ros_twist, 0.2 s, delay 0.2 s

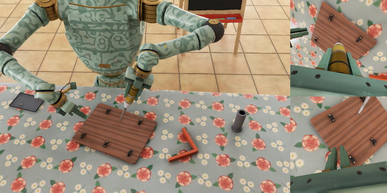R 483 -45 77, -18 52 -84, 68 68 28, 9. L 454 176 181, 14 -35 -92, 2 93 -35, 36. Base. Camera 1278 308 1012, -70 -6 -71, -8 100 -1

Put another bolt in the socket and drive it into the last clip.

right_twist: {linear: {x: -0.054, y: -0.153, z: 0.016}, angular: {x: 0.00, y: -0.78, z: 1.43}}
right_gripper: {position: 0.010}
left_twist: {linear: {x: 0.022, y: 0.053, z: 0.012}, angular: {x: 0.57, y: 0.22, z: -0.01}}
left_gripper: {position: 0.027}
cmd_vel: {linear: {x: 0.000, y: 0.000}, angular: {z: 0.00}}
